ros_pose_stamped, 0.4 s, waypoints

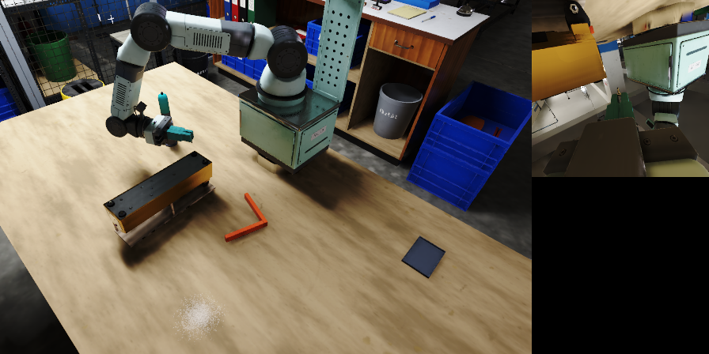R 285 -150 158, -50 86 -2, -86 -50 0, 5. Camera 754 585 790, -55 -48 -68, -69 72 4
pose: {position: {x: 0.2852, y: -0.1498, z: 0.1579}, orientation: {x: -0.617, y: 0.357, z: 0.609, w: 0.348}}
gripper: {position: 0.0046}

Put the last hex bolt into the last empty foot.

pose: {position: {x: 0.2940, y: -0.1348, z: 0.1567}, orientation: {x: -0.617, y: 0.357, z: 0.609, w: 0.348}}
gripper: {position: 0.0002}
